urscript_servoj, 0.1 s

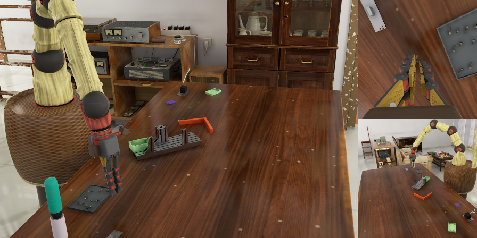R joints 46 28 31 81 6 33 68, 499 -458 81, 13 -5 -99, -87 48 -13, 6. Torso joints 198. Base. Camera 1052 -1520 809, -27 88 -39, 96 27 -4
servoj([0.7993, 0.4833, 0.5412, 1.4131, 0.0967, 0.5755, 1.1900])
rq_move(243)
set_torso([0.198])
set_base([0.000, 0.000, 0.0000])

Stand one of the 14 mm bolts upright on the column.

servoj([0.7446, 0.4573, 0.5525, 1.4248, 0.0906, 0.5467, 0.9395])
